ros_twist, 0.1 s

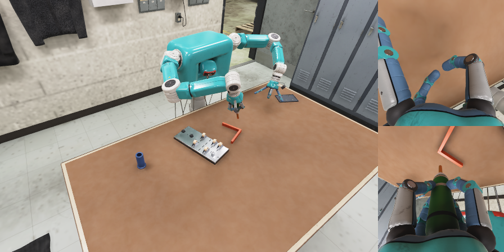R 497 -168 243, -14 45 -88, -99 -7 12, 28, tips 0 -21 121, 22 0 122, 0 20 123, -19 0 122. L 425 291 68, 11 -40 -91, 48 -78 40, 11, tips 0 12 111, 96 0 109, 0 -12 111, -95 0 110. Base. Camera 1071 -954 895, -60 48 -65, 63 78 0

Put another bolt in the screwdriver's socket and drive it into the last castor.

right_twist: {linear: {x: 0.025, y: -0.114, z: -0.017}, angular: {x: -0.30, y: -0.37, z: 0.70}}
right_gripper: {position: 0.013}
right_thumb: {thumb_x: 0.000, thumb_y: 0.000, thumb_z: 0.000}
right_index: {index_x: 0.000, index_y: 0.000, index_z: 0.000}
right_middle: {middle_x: 0.000, middle_y: 0.000, middle_z: 0.000}
right_ring: {ring_x: 0.000, ring_y: 0.000, ring_z: 0.000}
left_twist: {linear: {x: 0.017, y: 0.150, z: -0.015}, angular: {x: 0.06, y: 0.74, z: 1.74}}
left_gripper: {position: 0.011}
left_thumb: {thumb_x: 0.000, thumb_y: 0.000, thumb_z: 0.000}
left_index: {index_x: 0.000, index_y: 0.000, index_z: 0.000}
left_middle: {middle_x: 0.000, middle_y: 0.000, middle_z: 0.000}
left_ring: {ring_x: 0.000, ring_y: 0.000, ring_z: 0.000}
cmd_vel: {linear: {x: 0.000, y: 0.000}, angular: {z: 0.00}}
